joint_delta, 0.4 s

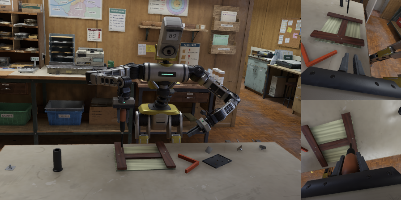R joints 84 59 -79 98 88 -96 38, 457 -306 984, 1 0 -100, 0 -100 0, 34. L joints 38 52 -56 103 -72 55 -67, 398 93 875, -2 -82 -57, -100 3 -1, 15. Torso joints 420. Base. Camera 1879 -429 1515, -94 18 -28, 16 98 6

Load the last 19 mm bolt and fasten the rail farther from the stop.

R491504498505495509500490 B500500500
